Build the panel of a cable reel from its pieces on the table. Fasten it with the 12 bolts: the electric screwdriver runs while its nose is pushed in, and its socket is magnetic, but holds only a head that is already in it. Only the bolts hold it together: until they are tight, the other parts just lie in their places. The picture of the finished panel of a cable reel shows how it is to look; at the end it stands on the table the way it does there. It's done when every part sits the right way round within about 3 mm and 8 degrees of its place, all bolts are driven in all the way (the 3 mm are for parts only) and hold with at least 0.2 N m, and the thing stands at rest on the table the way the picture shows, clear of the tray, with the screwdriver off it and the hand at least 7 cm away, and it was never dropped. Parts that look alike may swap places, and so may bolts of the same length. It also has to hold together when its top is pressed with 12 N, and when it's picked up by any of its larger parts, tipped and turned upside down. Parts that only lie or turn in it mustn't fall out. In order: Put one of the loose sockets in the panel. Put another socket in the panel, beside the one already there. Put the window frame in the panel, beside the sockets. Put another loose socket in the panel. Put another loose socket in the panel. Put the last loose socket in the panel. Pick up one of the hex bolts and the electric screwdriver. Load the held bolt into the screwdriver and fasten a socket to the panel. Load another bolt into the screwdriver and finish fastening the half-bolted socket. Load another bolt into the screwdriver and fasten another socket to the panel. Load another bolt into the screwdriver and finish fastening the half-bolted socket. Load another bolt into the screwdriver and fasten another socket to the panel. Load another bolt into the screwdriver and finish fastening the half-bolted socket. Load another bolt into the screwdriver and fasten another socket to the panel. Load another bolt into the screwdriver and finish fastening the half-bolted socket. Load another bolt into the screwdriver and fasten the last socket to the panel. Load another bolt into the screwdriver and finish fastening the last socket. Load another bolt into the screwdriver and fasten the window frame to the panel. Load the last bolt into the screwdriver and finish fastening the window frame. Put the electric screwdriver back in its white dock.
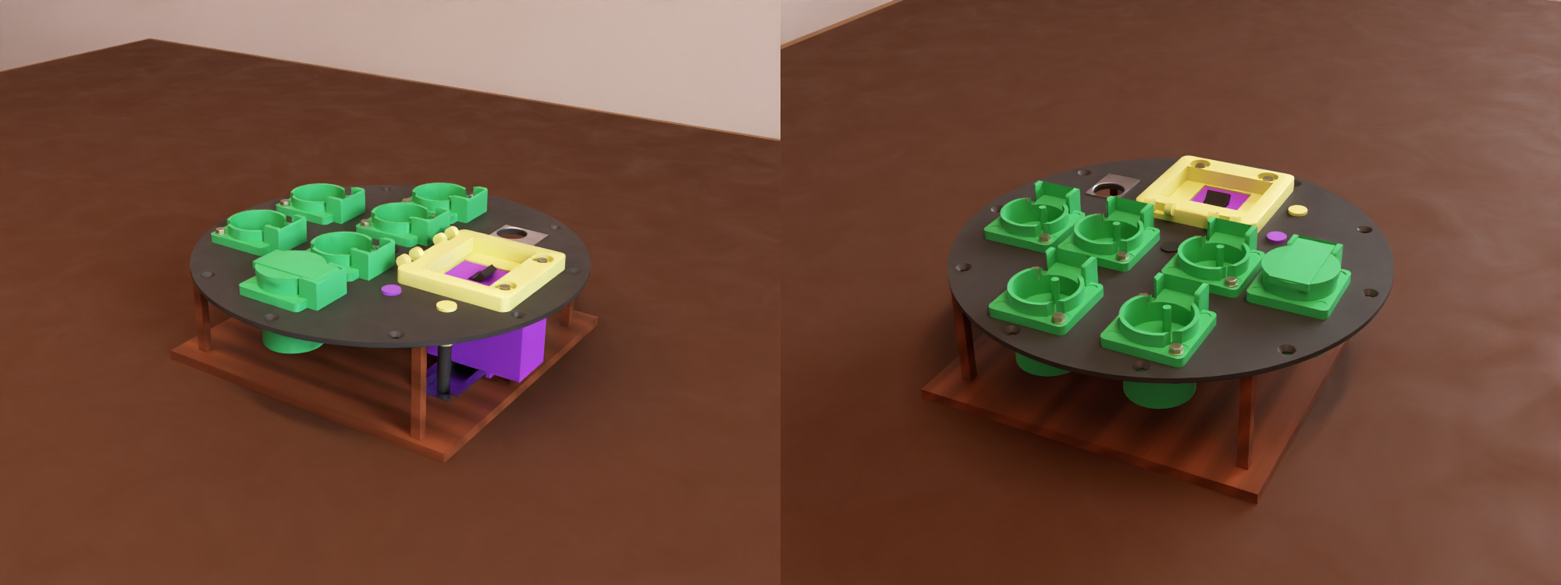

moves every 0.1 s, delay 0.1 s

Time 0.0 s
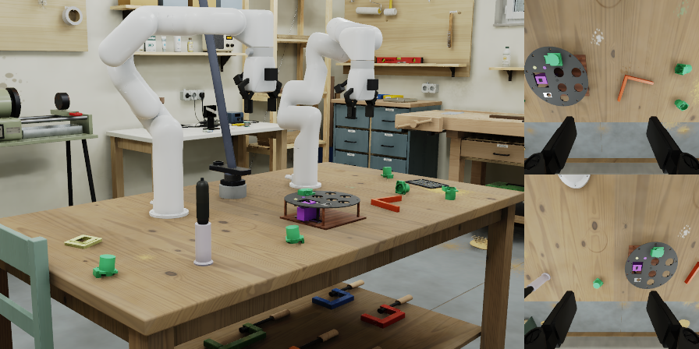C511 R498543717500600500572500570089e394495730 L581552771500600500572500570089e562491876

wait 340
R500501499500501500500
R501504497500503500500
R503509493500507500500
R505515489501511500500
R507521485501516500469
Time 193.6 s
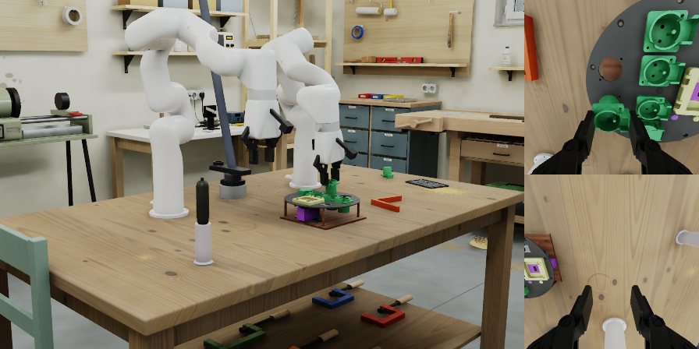C511 R499571672500600499428499430052e420487740 L555600749507599507428510431046e515496836

hold
L498501498
L498502498499500501500
L498503499498500502500
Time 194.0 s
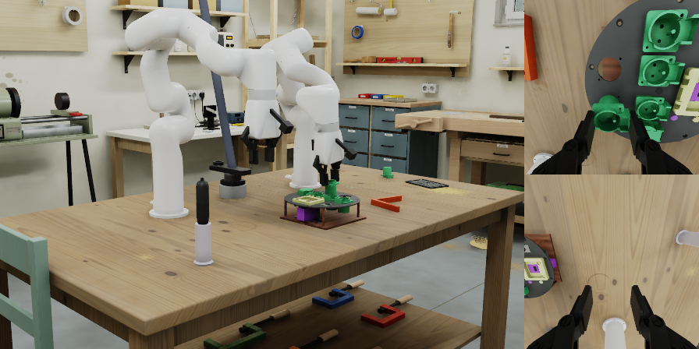C511 R499571672500600499428499430052e420487740 L554600748508599507429510431046e515496835

L500502499497500503500
L500501500496501503500
L501502500496501503500
L501502500497500503500
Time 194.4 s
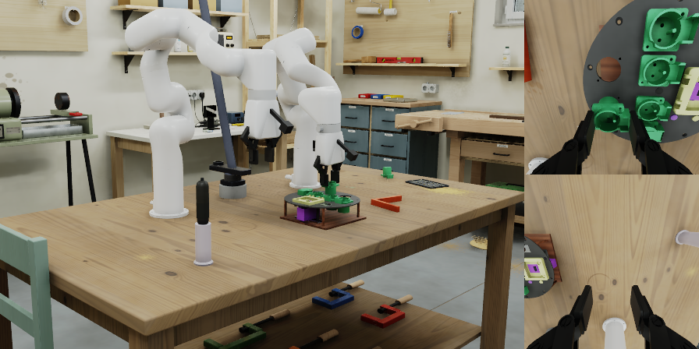C511 R499571672500600499428499430052e420487740 L555601749504600503428505431046e517495836

L501502500497500503500
L501503500
L500504500
L500505500
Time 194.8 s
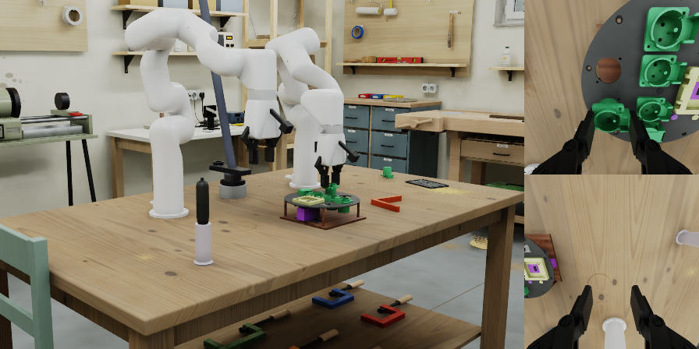C511 R499571672500600499428499430052e420487740 L555602749501600500428501431046e520494837

L500506500
L501505500
L501505500
L500505500
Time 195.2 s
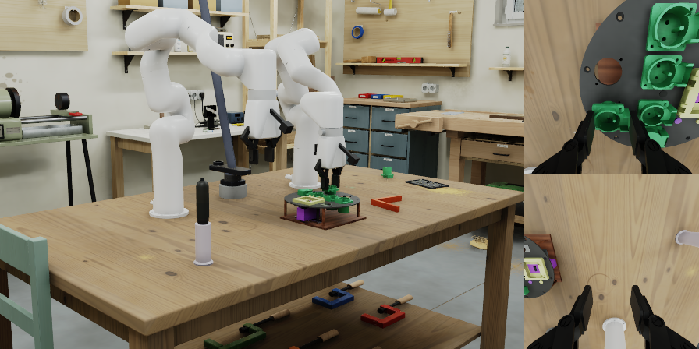C511 R499571672500600499428499430052e420487740 L555605749501600500428501431046e520494836

L500505500
L500504500
L500504500
L500504499
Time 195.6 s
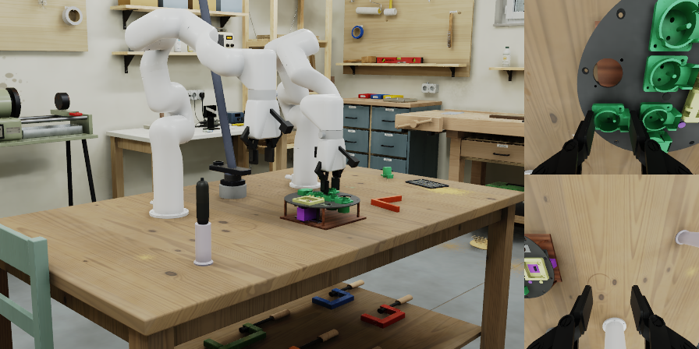C511 R499571672500600499428499430052e420487740 L555607749501600500428501431046e519495835

hold
L500500500
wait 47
L500500499500500500514
L500500499500500500506
hold
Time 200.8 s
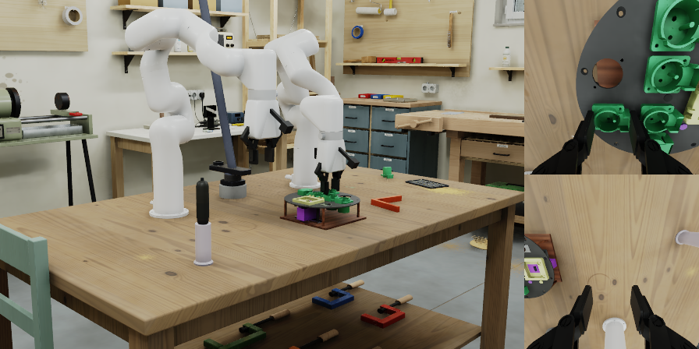C511 R499571672500600499428499430052e420487740 L555607749501600500428501431046e519495834

hold
hold
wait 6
L500499500
L501497500
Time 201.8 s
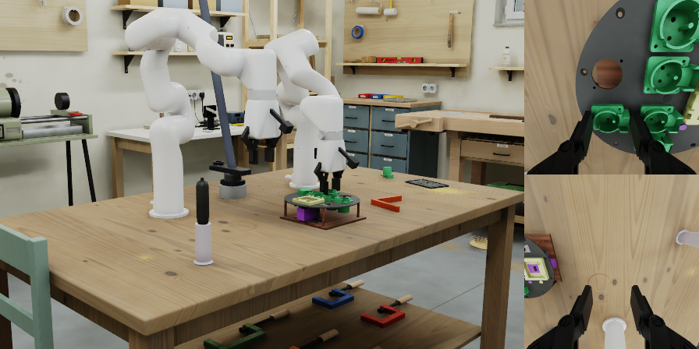C511 R499571672500600499428499430052e420487740 L555607749501600500428501431052e519495834

L501494500
L501490501
L501484502500499500500
L504480504500497500500
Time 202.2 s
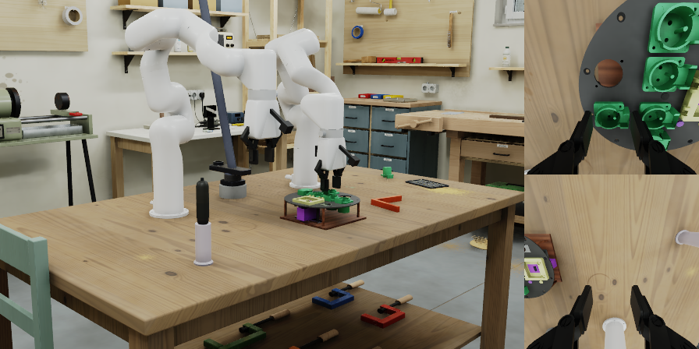C511 R499571672500600499428499430052e420487740 L555605749501600500428501431052e520494836

L510478508501494499500
L518480513502490498500
L526484519502486497500
L532488526503482496506
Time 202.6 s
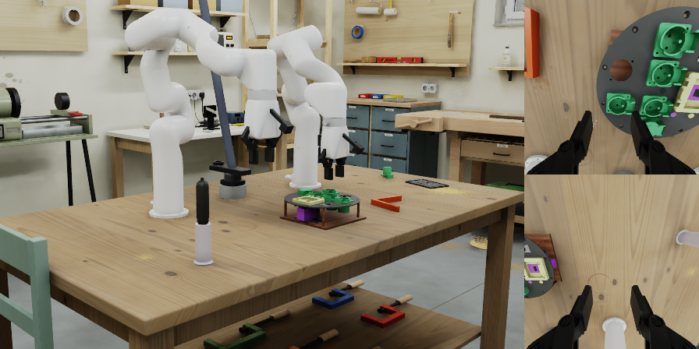C511 R499571672500600499428499430052e420487740 L558597751502600500433501426052e521492842

L536493531503480495500
L537496534503478495500
L537498538504477495500
L535498537504478495500
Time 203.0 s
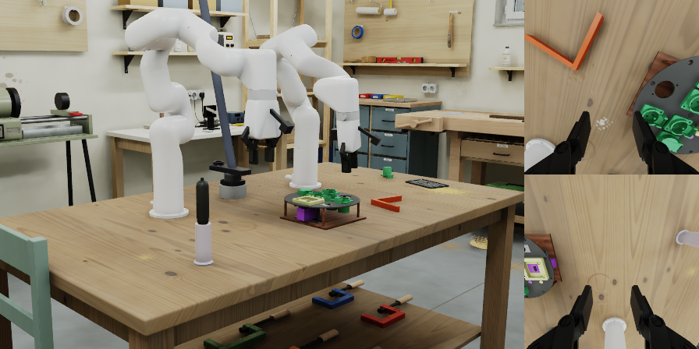C511 R499571672500600499428499430052e420487740 L575592765508600505460508409058e514494844

L534498537503478495500
L534498539503477494500e489508492
L532499540503478494500
L531501542504477494500
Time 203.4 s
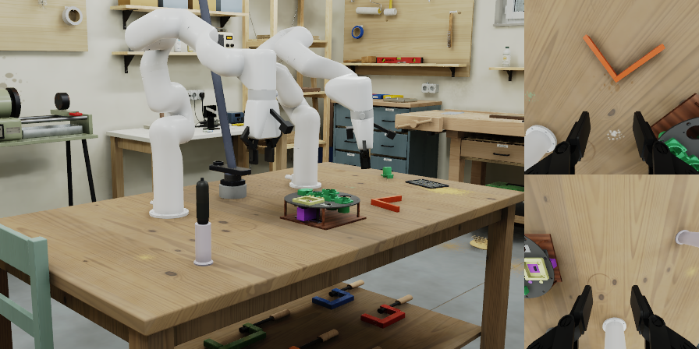C511 R499571672500600499428499430052e420487740 L590591781512598513493514401058e507498842

L528502543503478495500e496507487
L527503545503478495500
L527503545503478495500
L524504542503479494500e503505483
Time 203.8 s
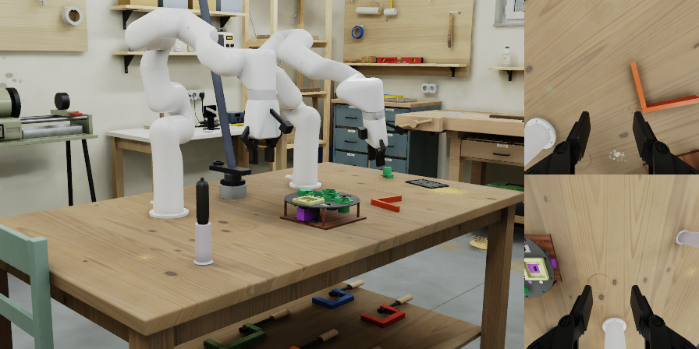C511 R499571672500600499428499430052e420487740 L603592800514597522527518405058e505501836

L523504544503479495500
L521503544503479495500
L518502543503481495500
L515503544503482495500e509503485
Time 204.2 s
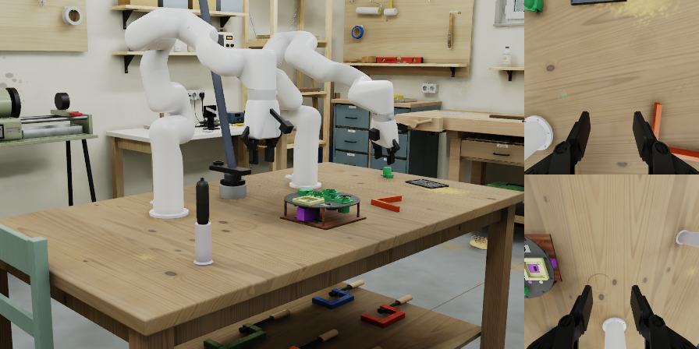C511 R499571672500600499428499430052e420487741 L613594818512595530557518420058e508503828

L515504544503481495500
L515506544503481495500
L514507544503482495500
L513507544502482495500e524499486
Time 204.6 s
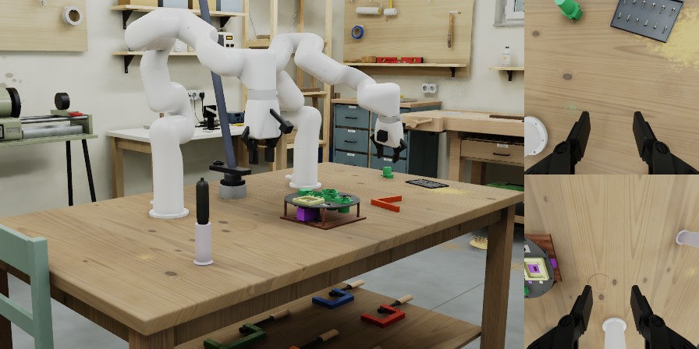C511 R499571672500600499428499430052e420487741 L619595837509592537578517440058e513504821

L512507545502482495500
L511506547503482495500
L510507548503482496500
L510507547502482496500e538496494
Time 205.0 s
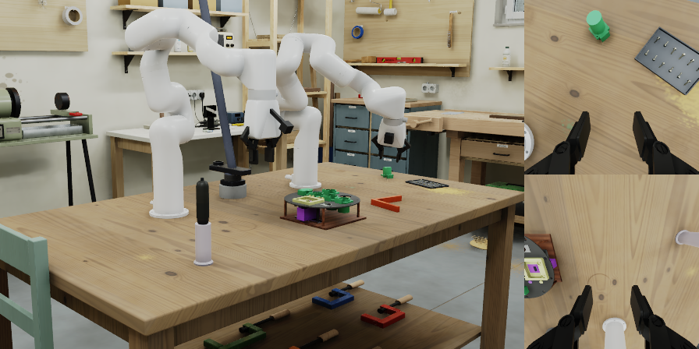C511 R499571672500600499428499430052e420487741 L625598857504591542593513465058e525503815

L510507548502482495500
L509507546503484495500
L506509544503484496500
L505509543502485496500
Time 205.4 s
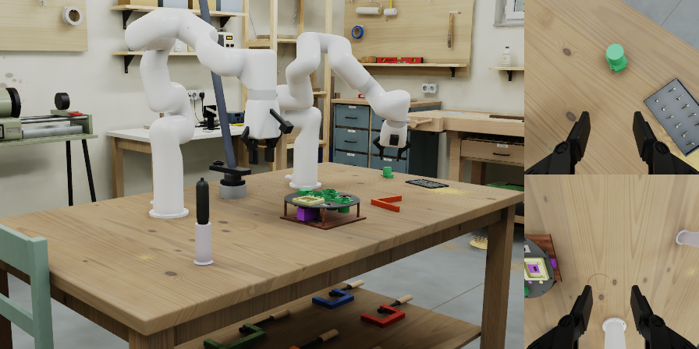C511 R499571672500600499428499430052e420487741 L629602878497589545599508491058e542502813

L505509543502485495500
L505510542502486495500
L505509536502488496500
L503507528502490497500
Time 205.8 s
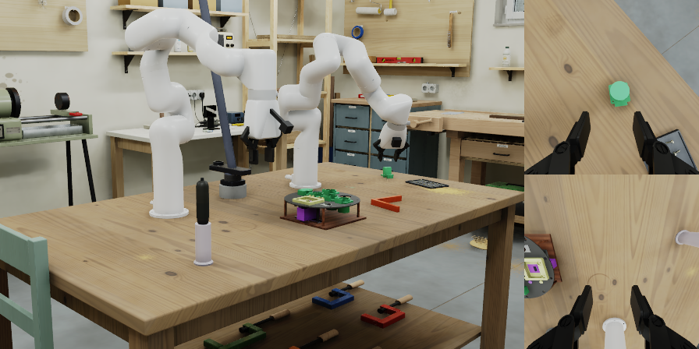C511 R499571672500600499428499430052e420487741 L631606897491588546599502515058e560503815

L503505520501493498500
L502503512501497499500
L502501505
hold
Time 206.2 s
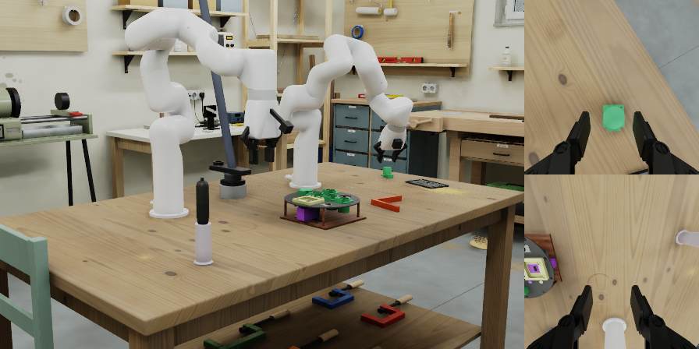C511 R499571672500600499428499430052e420487741 L632608906488588547597499526058e569504818

hold
hold
hold
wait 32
L500500500499500500500
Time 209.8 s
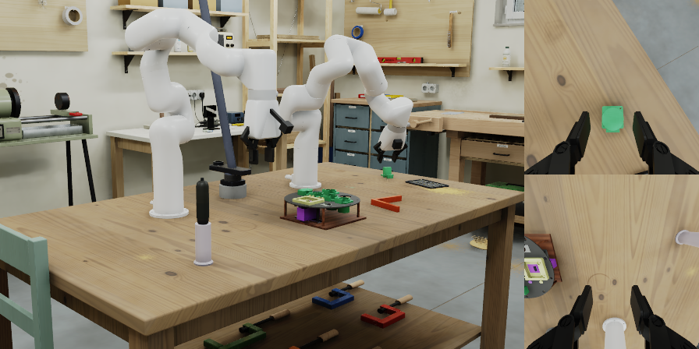C511 R499571672500600499428499430052e420487740 L632608906489587547597499525058e569505818

L500500500498501499500
L500500500497503499500
L500500500495505498500
L501500500493506497500
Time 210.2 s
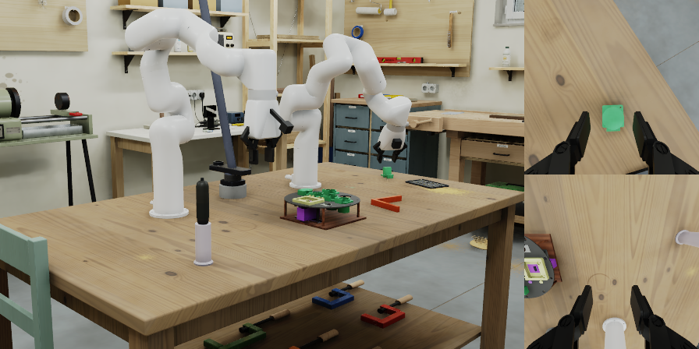C511 R499571672500600499428499430052e420487740 L632608906491589544597499522058e569503820

L500501501490508497500e490480531
L501501500489511498500
L500500501488511498500
L502501499487511497500
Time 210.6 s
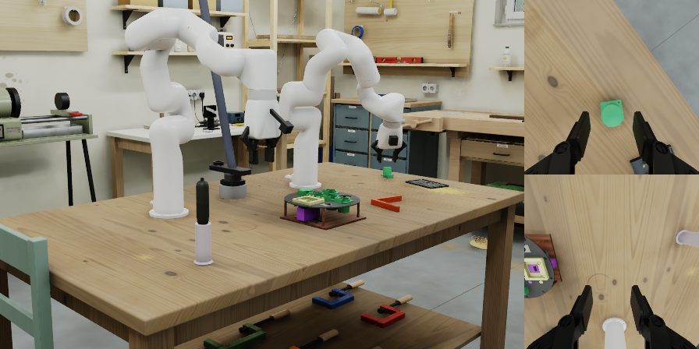C511 R499571672500600499428499430052e420487740 L632609906499595532600498509058e565495831

L500501500487511498500
L501500499488511499500
L501499500488511499500
L500500499488510500500
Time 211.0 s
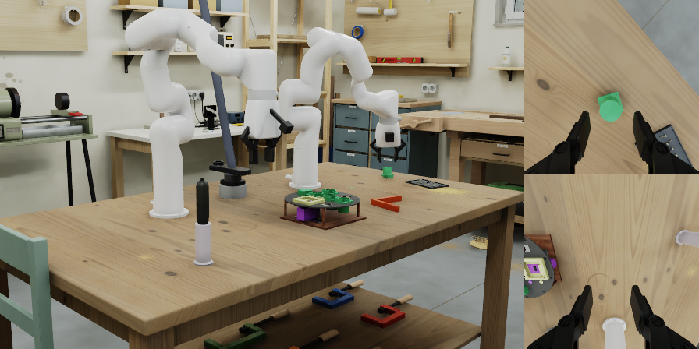C511 R499571672500600499428499430052e420487740 L633609906505599513600496493058e560489847

L500501499488510500500e484496549
L501500500489509500500
L499500501491507501500e481503550
L501499499493506501500
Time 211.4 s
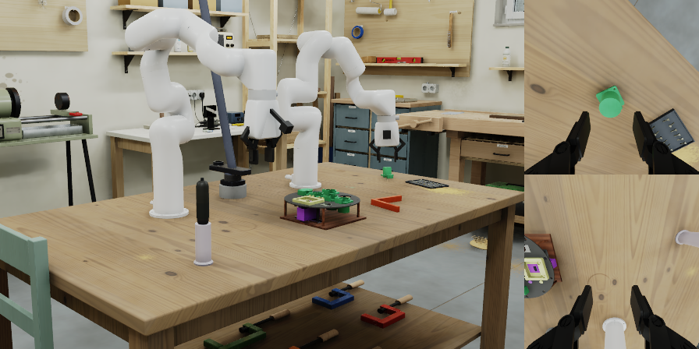C511 R499571672500600499428499430052e420487740 L633609906506600495598494480058e553488867

L499500500495504501500
L500500499497503500500
hold
hold
